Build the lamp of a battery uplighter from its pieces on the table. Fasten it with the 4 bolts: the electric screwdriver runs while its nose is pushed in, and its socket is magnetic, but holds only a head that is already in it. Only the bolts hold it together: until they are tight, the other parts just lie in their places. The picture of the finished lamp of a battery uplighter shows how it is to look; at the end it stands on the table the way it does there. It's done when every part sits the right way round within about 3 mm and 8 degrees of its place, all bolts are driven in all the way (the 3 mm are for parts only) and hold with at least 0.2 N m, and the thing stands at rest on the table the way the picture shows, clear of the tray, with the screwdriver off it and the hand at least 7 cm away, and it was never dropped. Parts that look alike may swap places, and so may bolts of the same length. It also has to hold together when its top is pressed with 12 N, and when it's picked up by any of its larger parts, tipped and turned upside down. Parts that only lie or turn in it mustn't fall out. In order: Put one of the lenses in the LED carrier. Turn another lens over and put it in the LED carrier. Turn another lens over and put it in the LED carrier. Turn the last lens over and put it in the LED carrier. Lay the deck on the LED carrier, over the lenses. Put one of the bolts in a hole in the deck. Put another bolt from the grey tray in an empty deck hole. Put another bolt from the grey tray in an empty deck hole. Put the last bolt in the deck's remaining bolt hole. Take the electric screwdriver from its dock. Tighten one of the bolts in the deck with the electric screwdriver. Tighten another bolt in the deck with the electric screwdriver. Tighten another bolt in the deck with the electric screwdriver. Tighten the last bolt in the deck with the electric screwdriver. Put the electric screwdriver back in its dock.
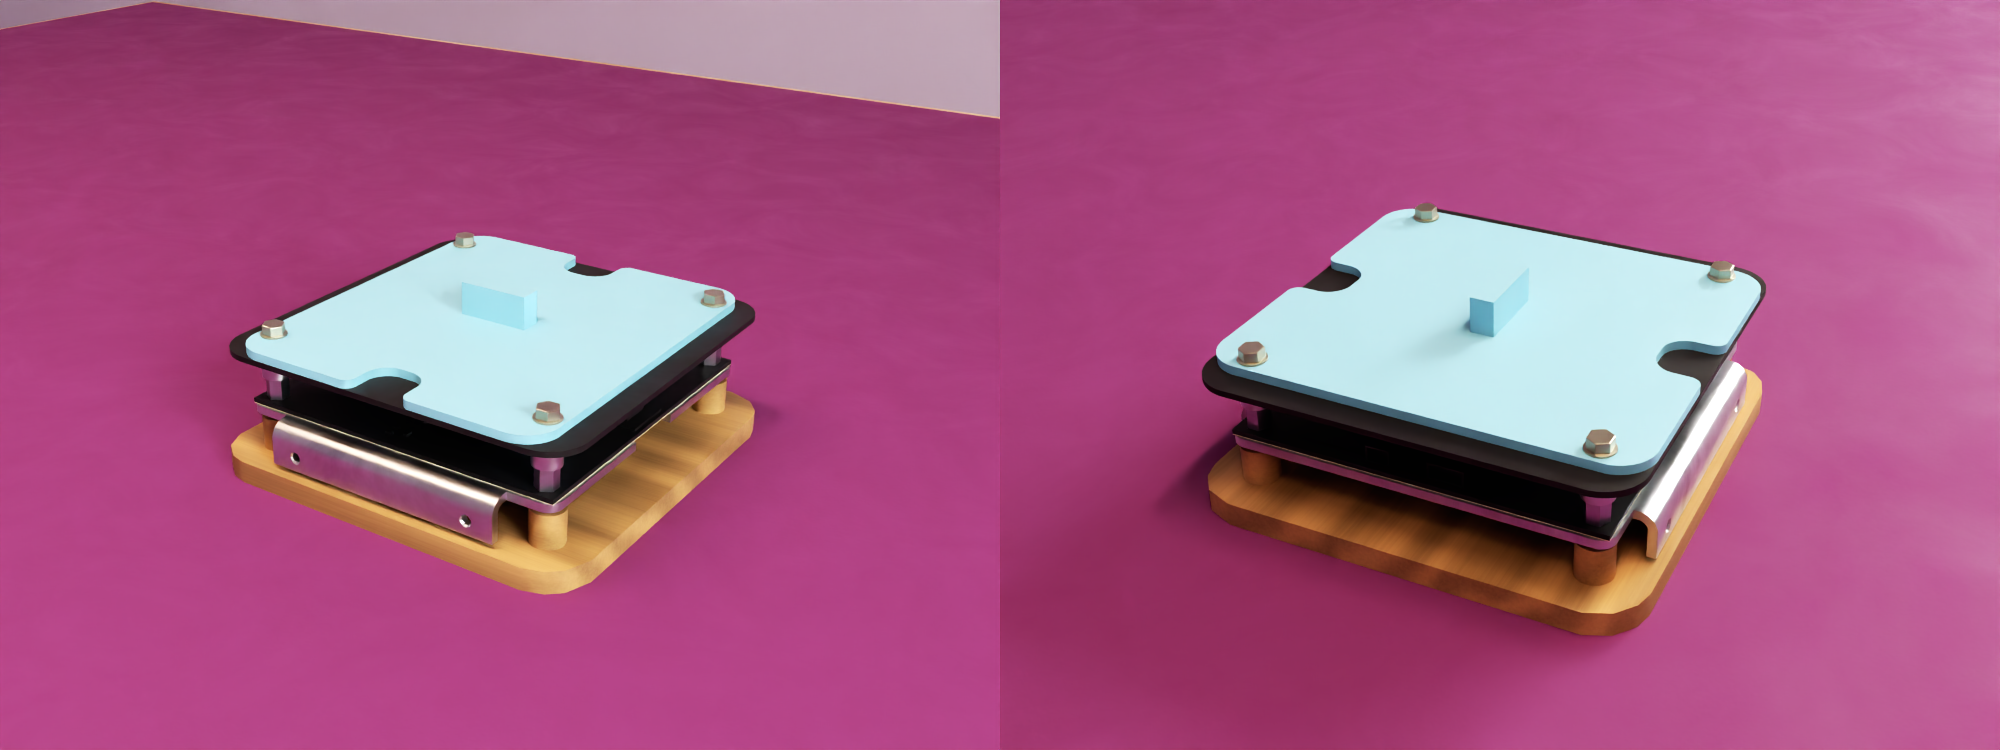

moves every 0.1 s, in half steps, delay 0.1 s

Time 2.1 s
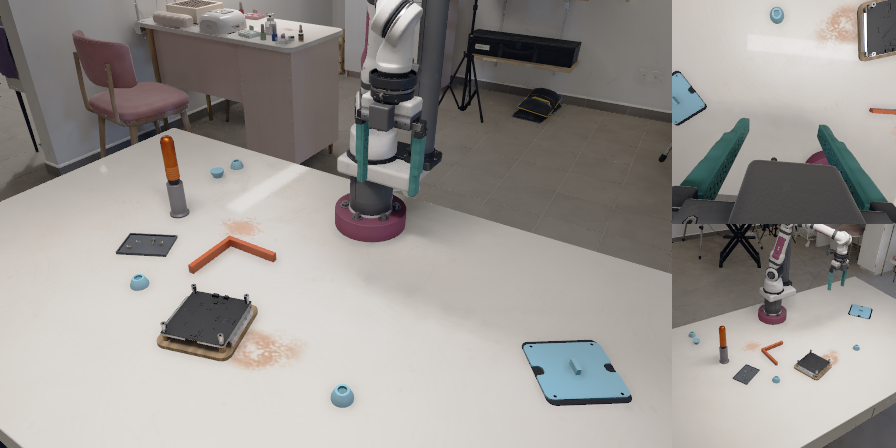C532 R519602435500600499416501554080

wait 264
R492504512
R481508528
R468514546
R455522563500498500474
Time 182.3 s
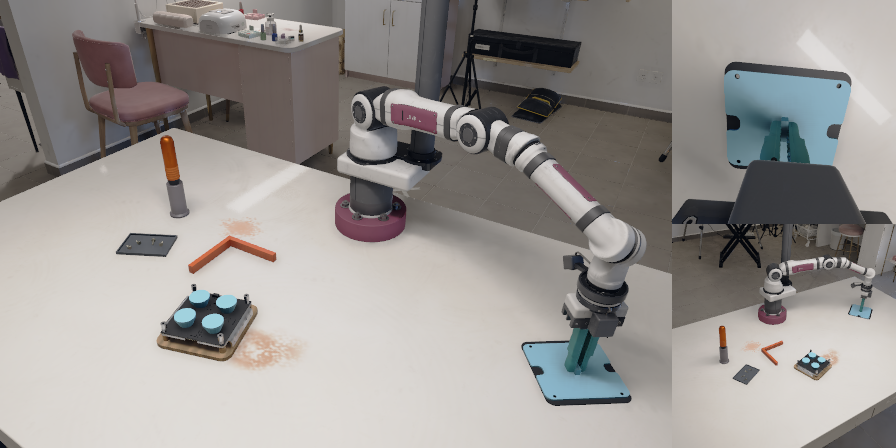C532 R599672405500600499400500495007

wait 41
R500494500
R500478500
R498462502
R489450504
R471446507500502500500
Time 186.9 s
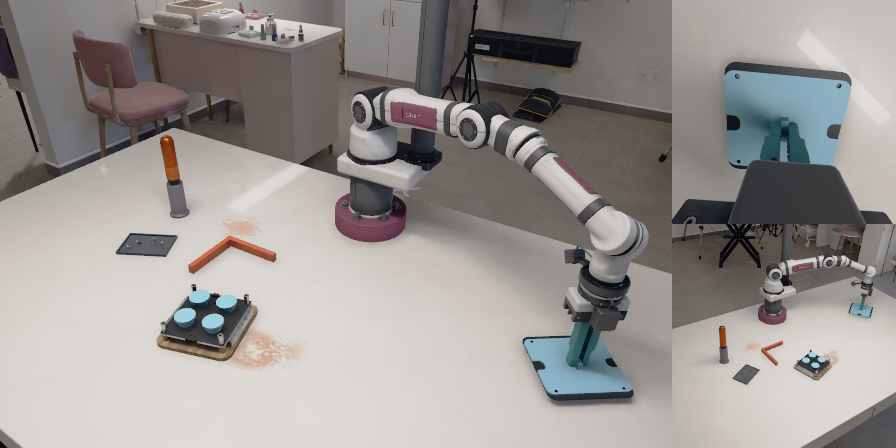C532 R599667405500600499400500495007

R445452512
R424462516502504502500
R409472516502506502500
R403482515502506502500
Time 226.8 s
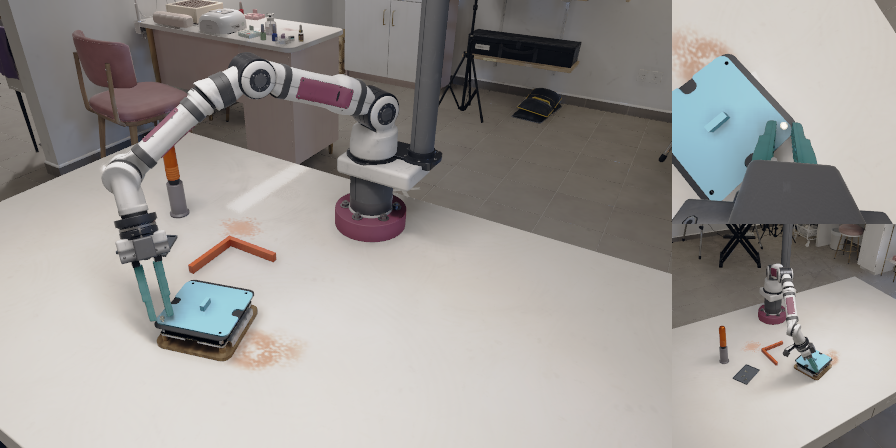C532 R423660424523587456411500454017

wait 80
R500492500
R498476502
R496464511502500502500
R489460528507498505500
R480466546514498510504
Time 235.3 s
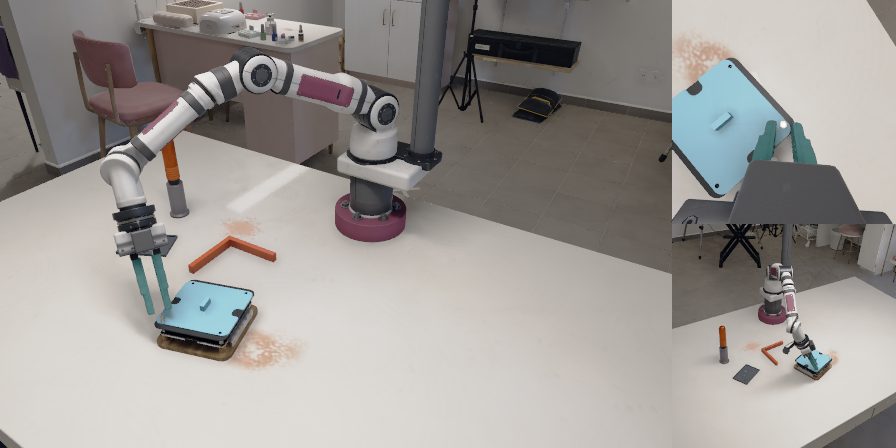C532 R422655425522587457411500454017

R473476562523496514500
R468482571530494517500
R465488573532494521500
R465492573532494521500
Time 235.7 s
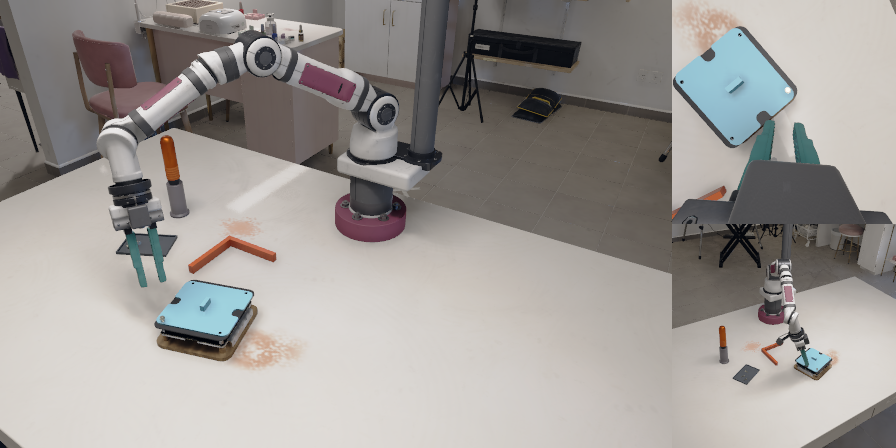C532 R417649437514595471413498451021

R465496577534494520500
R465498577534494520500
R463500576533494523500
R463502576533496523500
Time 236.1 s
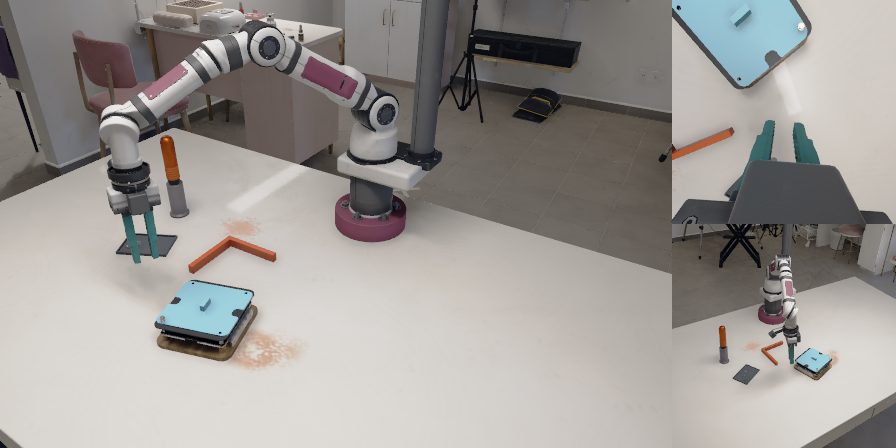C532 R409648453500600493415496447021

R465502573534496520500
R465504573534494520500
R465504575535494522500
R465504577533494523500
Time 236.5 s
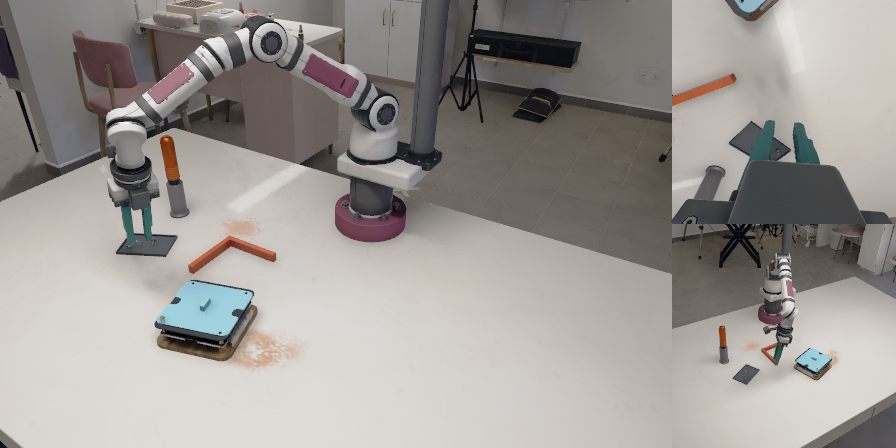C532 R401648469484597516418496443021

R467506575533494523500
R466510573533494523500
R468516569533496523500
R471524562534496520500
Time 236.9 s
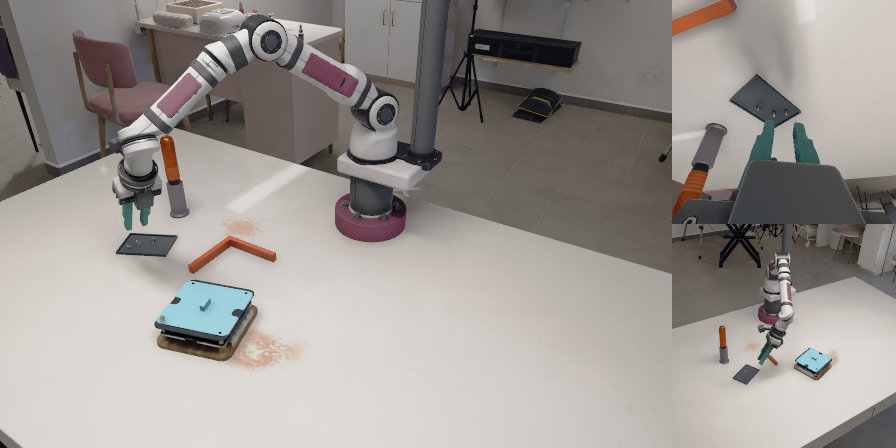C532 R393650485468588536421497439021

R474534558534494520500
R476544547530494521500
R484556533524496518500
R489558520516496511500
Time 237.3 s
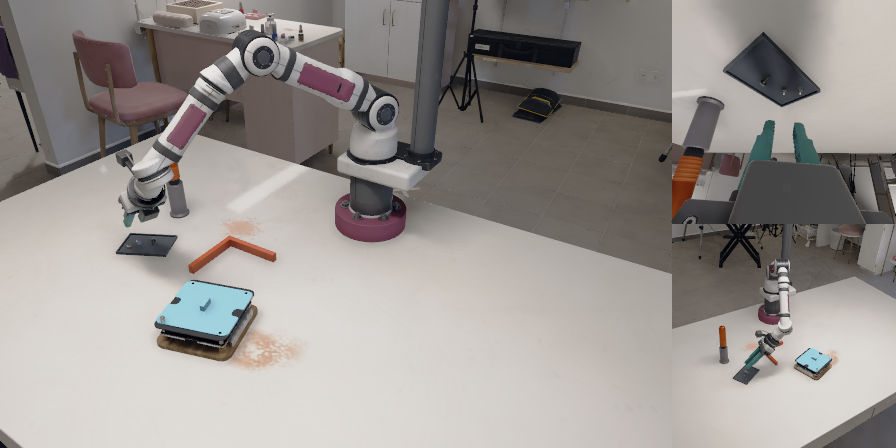C532 R387658499454570555424500435021

R495546507
R498530500
R500516500500500502500
hold
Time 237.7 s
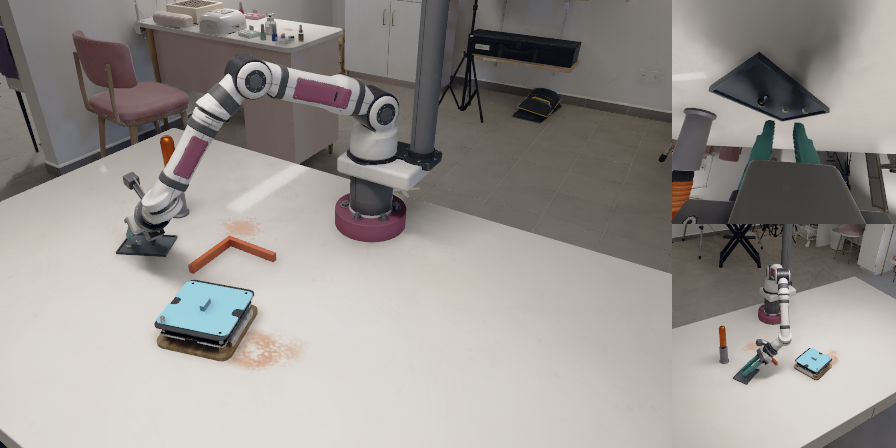C532 R386667500451565557425501434021

hold
hold
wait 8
R500502500500500500492
R500510498
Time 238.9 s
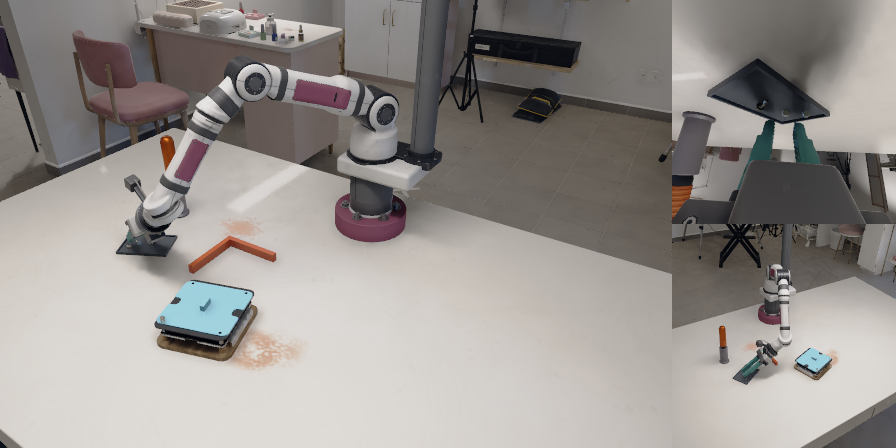C532 R386667501450565558425500434021

R502516498
R502516498
R500512498
hold
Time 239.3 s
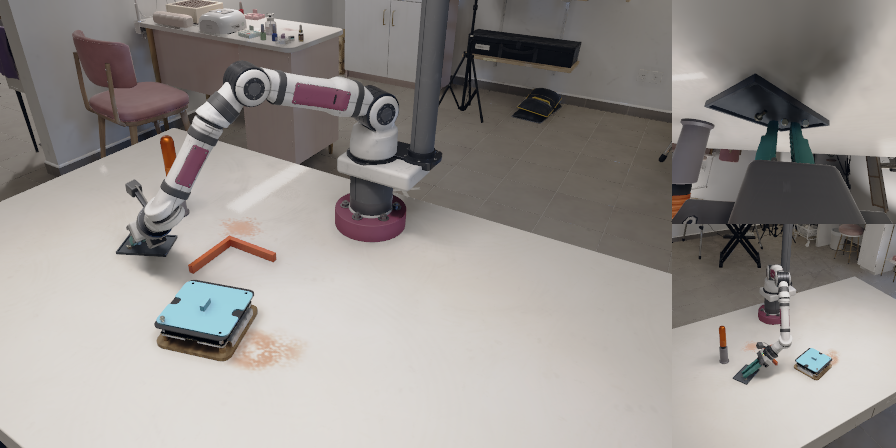C532 R386670500450565558424500434013

R500502500
R500502502500500500487
hold
R500500500
hold
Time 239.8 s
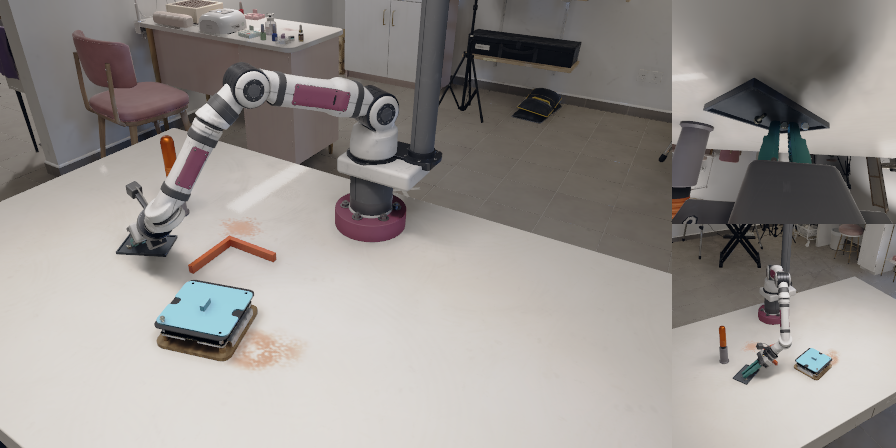C532 R386671500450565558424500435009

hold
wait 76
R500486500
R502466500500500498500
R506442491495500493500
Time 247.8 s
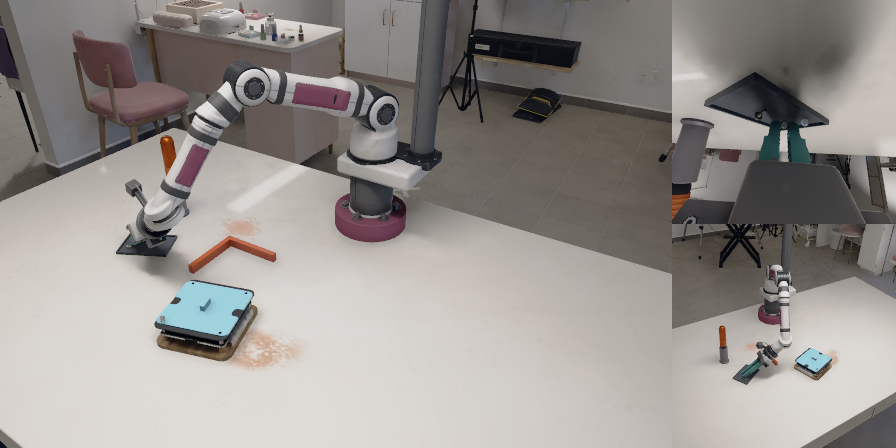C532 R386669500450565557425500434008

R513422481490500488500
R525420467483498483500
R538432452475498476500
R547450437473498472500
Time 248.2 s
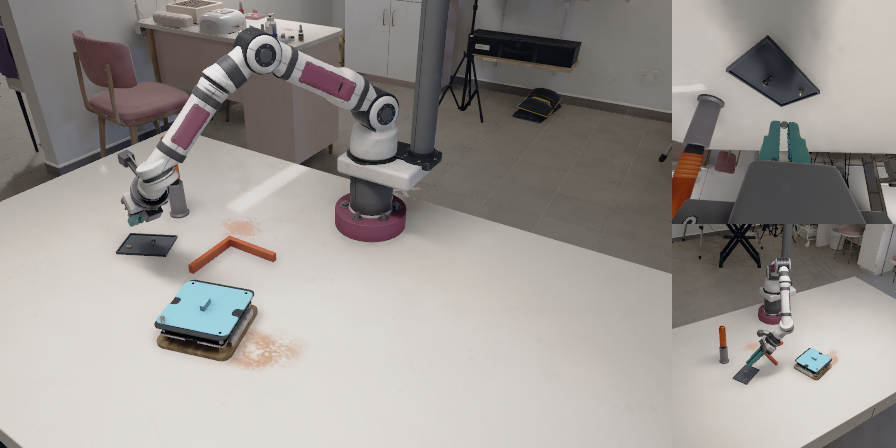C532 R390653495456575550426501433008

R554466425473498472500
R558480418473498472500
R562488416470498471500
R562496416470498471500
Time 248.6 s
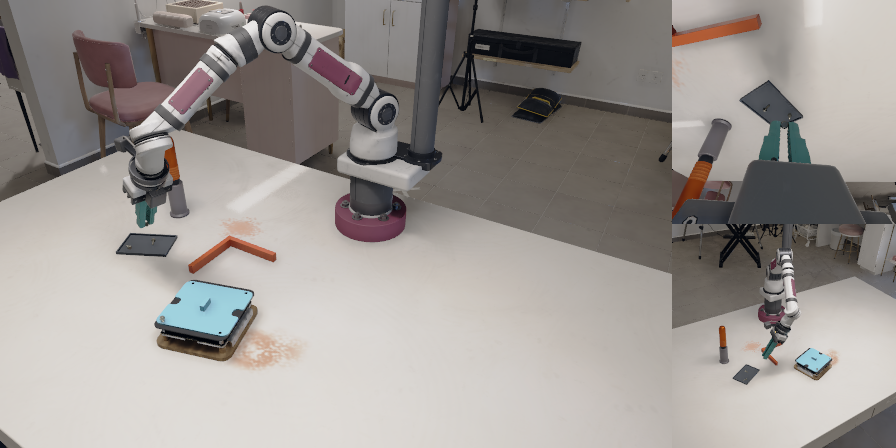C532 R402646479472590533427502432008

R562502414470498471500
R562504416470498471500
R564504415471498473500
R564502415471498473500
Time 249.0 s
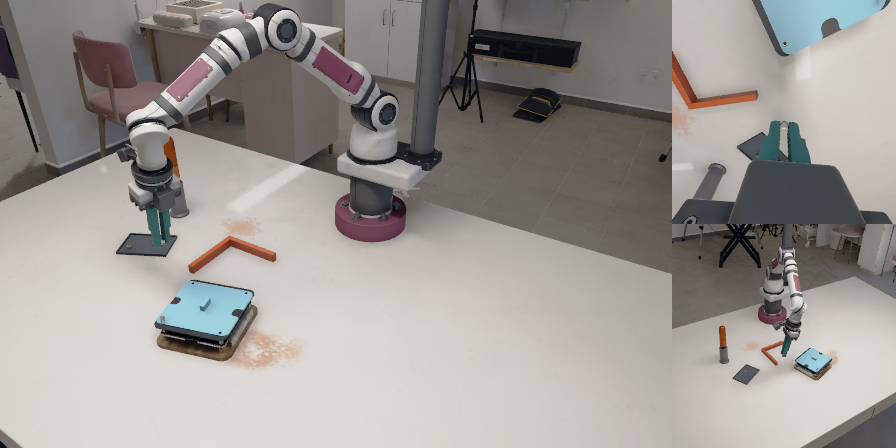C532 R416646461491599513429502430008

R562502416470498471500
R562502416470498471500
R564500413471496473500
R563500411469498473500
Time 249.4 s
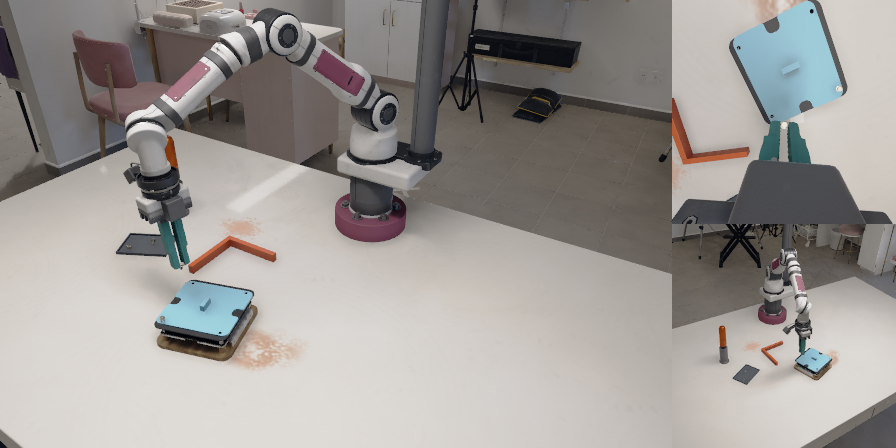C532 R429647443510599493430502428008

R563502411468498471500
R562508416471498473500
R559516420473498476500
R547526435480498481500
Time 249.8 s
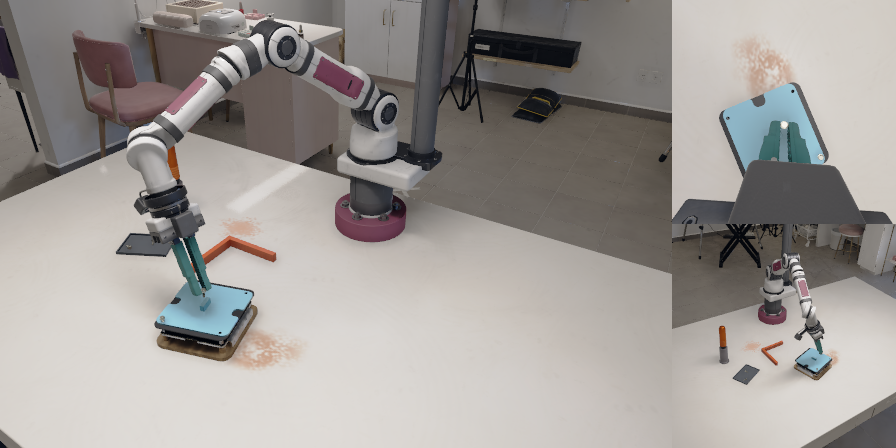C532 R443648425529592474432501427008

R534536453488500488500
R519538472
R508536488
R502526498
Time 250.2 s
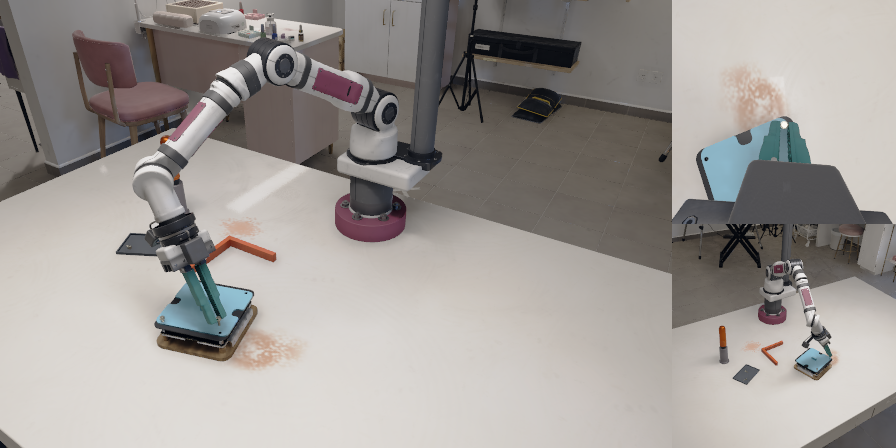C532 R449655416536587468432501426008

hold
R500502500
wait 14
R500502500
R498504500
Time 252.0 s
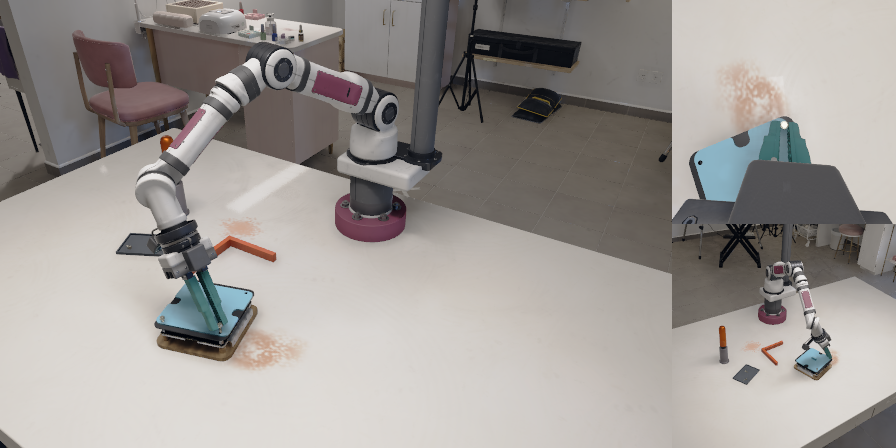C532 R449658416536587468432501426008

R498504500
R498504500
hold
R500502500
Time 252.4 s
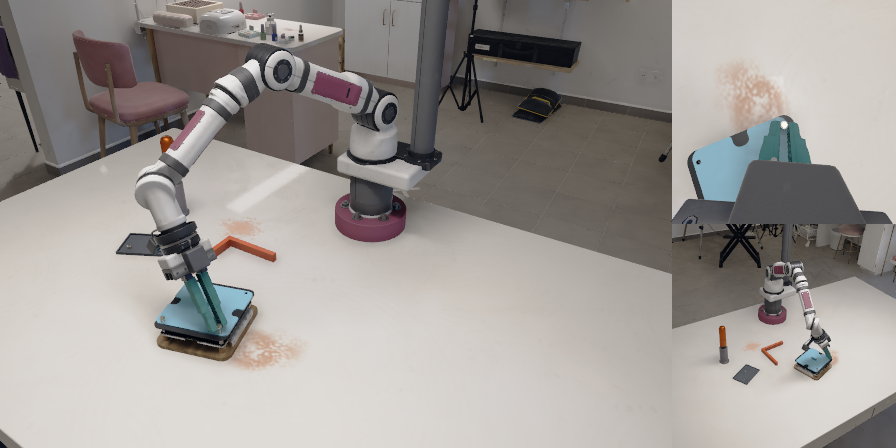C532 R449658416536587468432501426008

hold
hold
hold
hold
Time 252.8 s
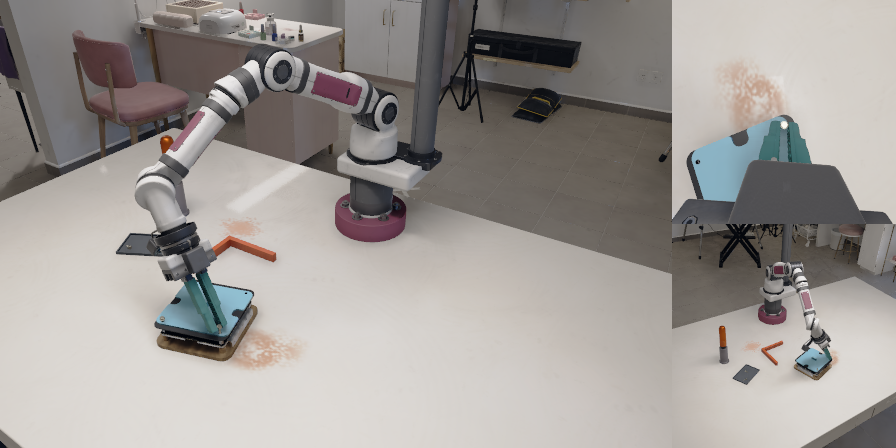C532 R449659416536588468432501426008

hold
hold
hold
hold
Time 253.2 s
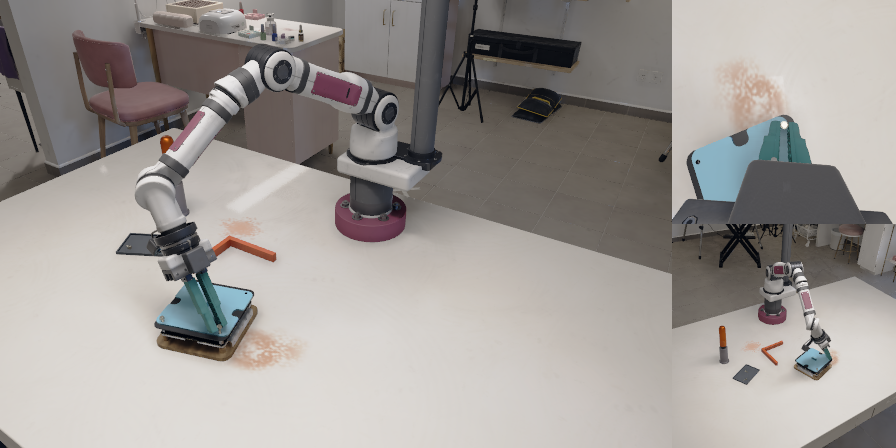C532 R449659416536588468432501426008

hold
R500504500
R500508498
hold
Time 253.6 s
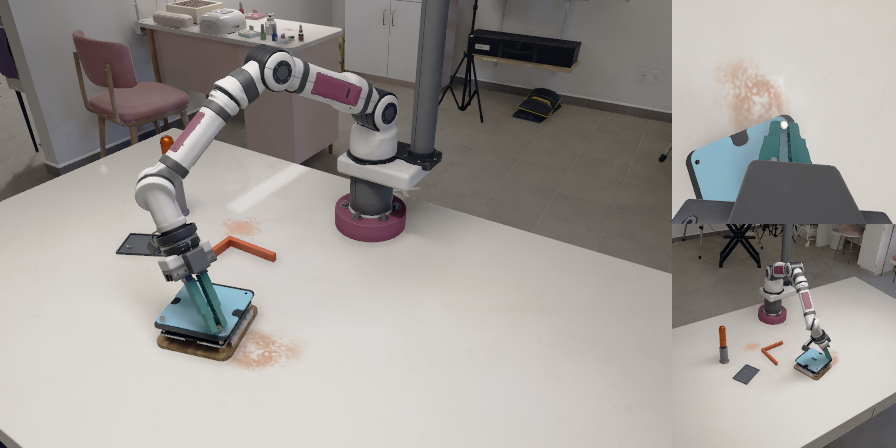C532 R449659416536587468432501426008

hold
R500500500498500500500
hold
hold
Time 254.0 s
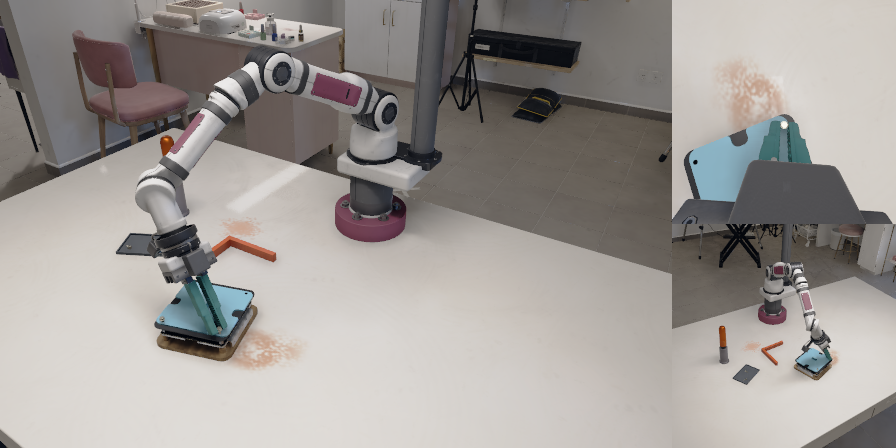C532 R449660416536587467432500426008

hold
hold
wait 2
R500500500500500500514
R500500500500500500509
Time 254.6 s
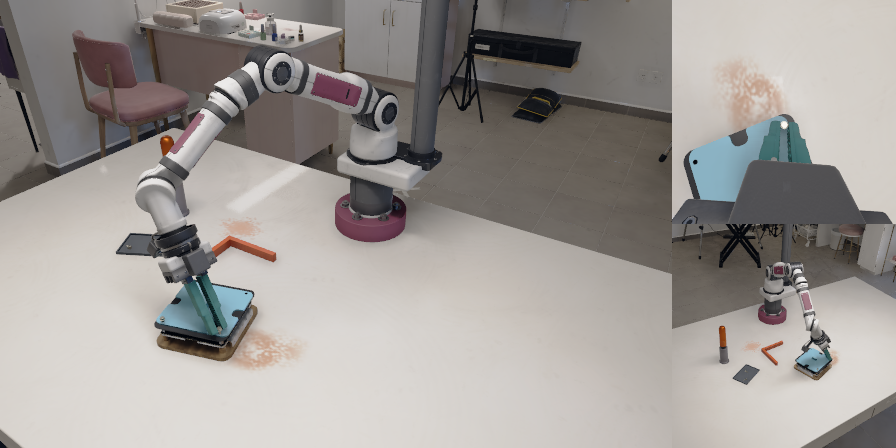C532 R449660416536587467432500426008

hold
hold
hold
hold
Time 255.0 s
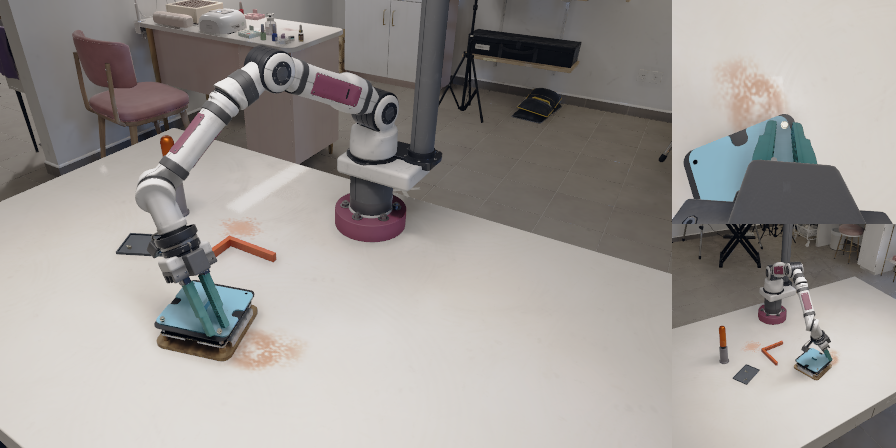C532 R449660416536587467432500426017

hold
hold
hold
hold
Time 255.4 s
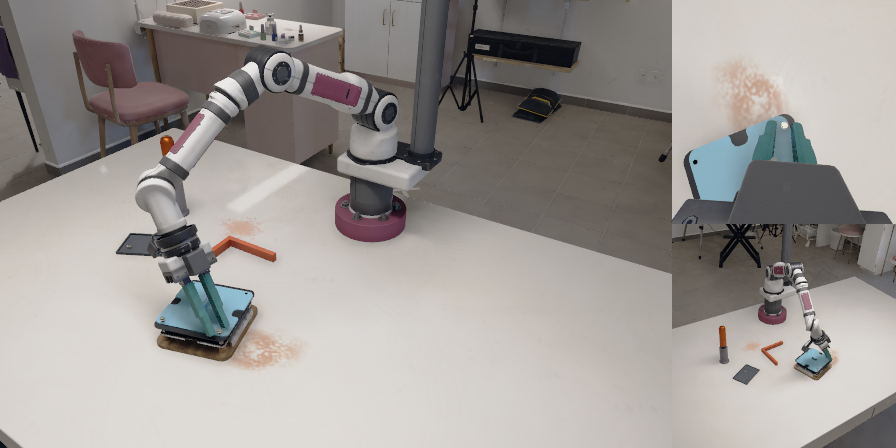C532 R449660416536587467432500426017

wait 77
R500496500
R500480500
R497464505
R485460519505500503500
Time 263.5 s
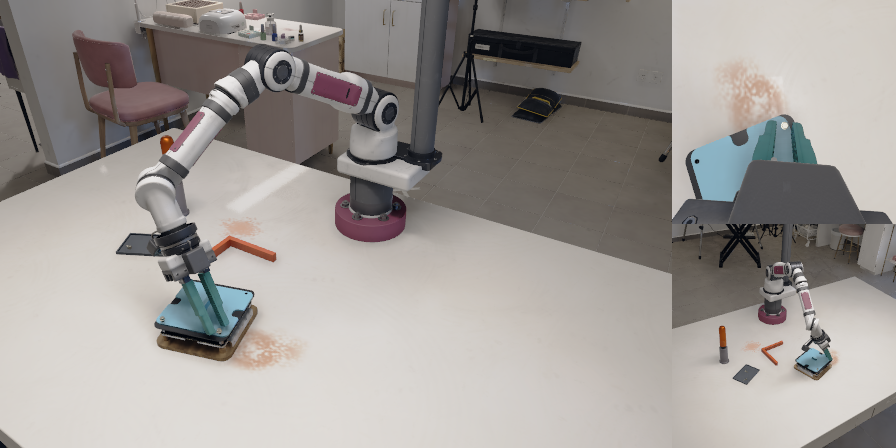C532 R449658416536587467432500426017

R470464536507500507504
R455474555515500514500
R444484571522500522500
R439490578525500526500
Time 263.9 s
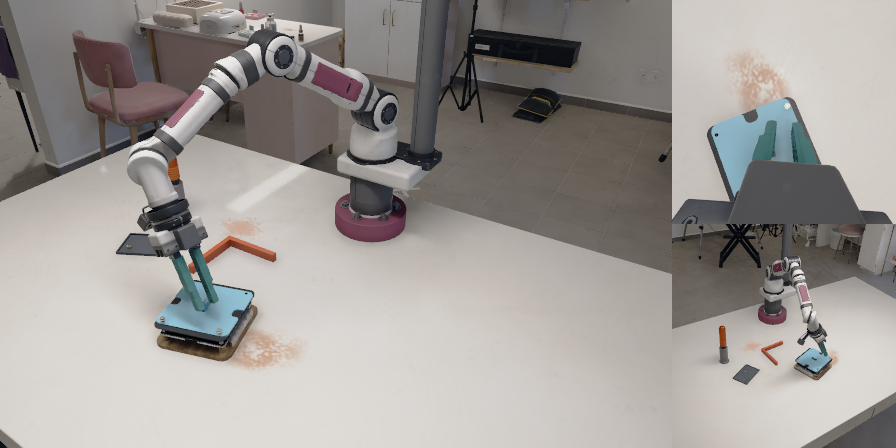C532 R441650426528592474432500427021

R437494580527500528500
R437496580530500529500
R435498579530500529500
R433500577530500529500
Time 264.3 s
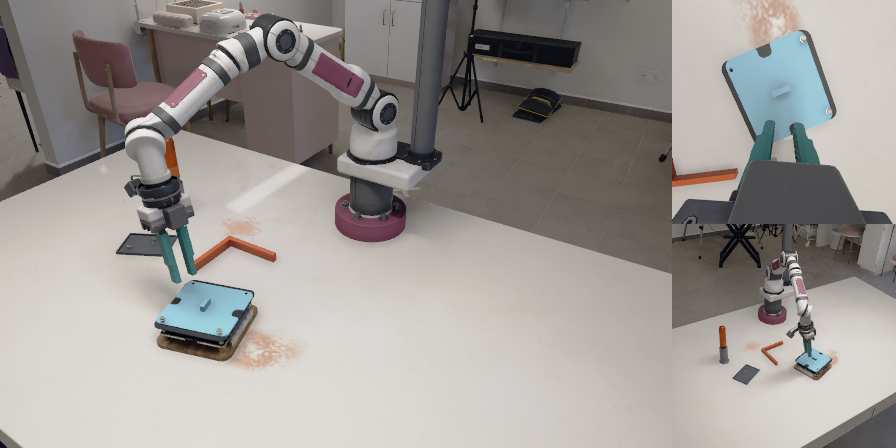C532 R429649441511599490432500427021

R431502578530500529500
R433500577528500530500
R435498577528500530500
R435498579530500529500
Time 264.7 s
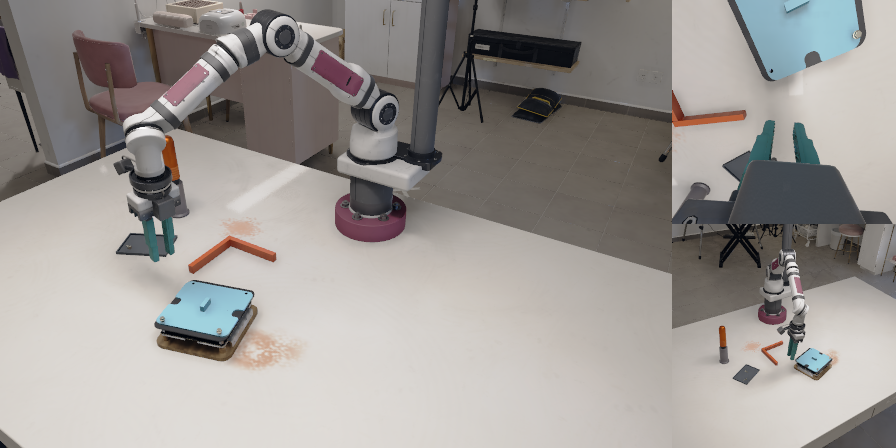C532 R414649457490599509432500427021

R435498581530500529500
R435498579528500530500
R437502578528500530500
R439510578528500530500
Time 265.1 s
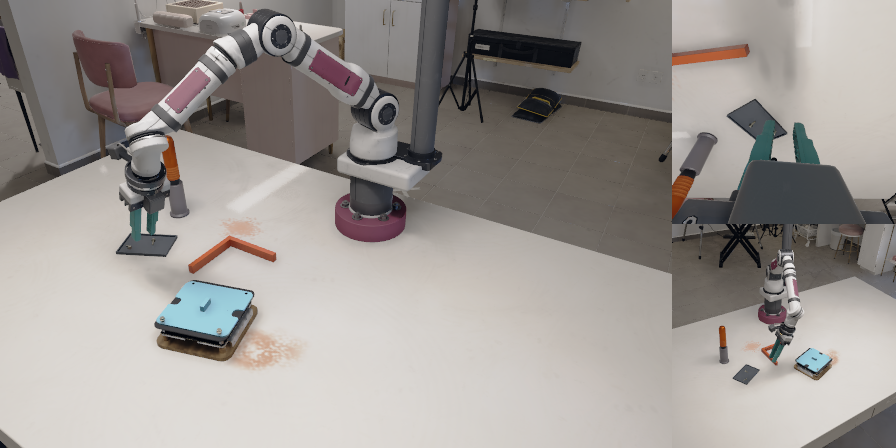C532 R400648474471591528432500427021

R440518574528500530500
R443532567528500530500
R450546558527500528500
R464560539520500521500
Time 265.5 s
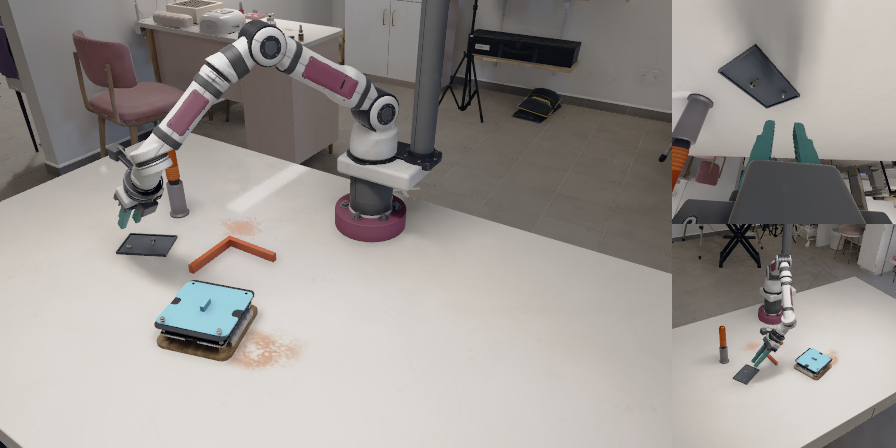C532 R387652490453576545431500427021

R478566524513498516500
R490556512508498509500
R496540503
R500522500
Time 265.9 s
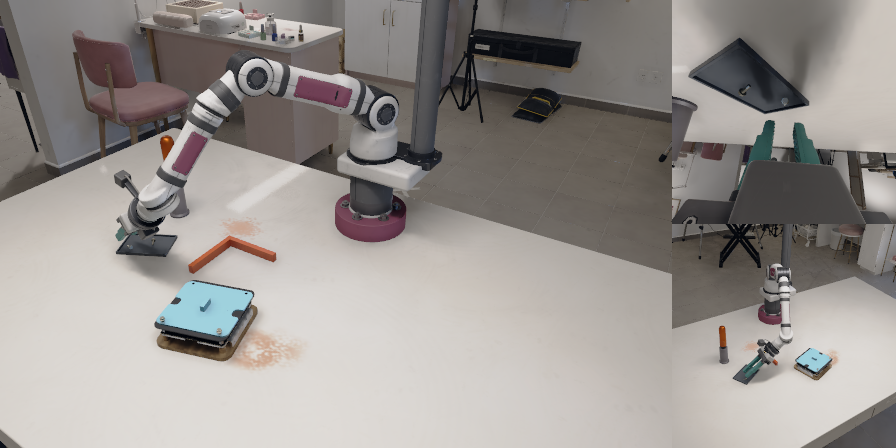C532 R382664496445565552431501427021

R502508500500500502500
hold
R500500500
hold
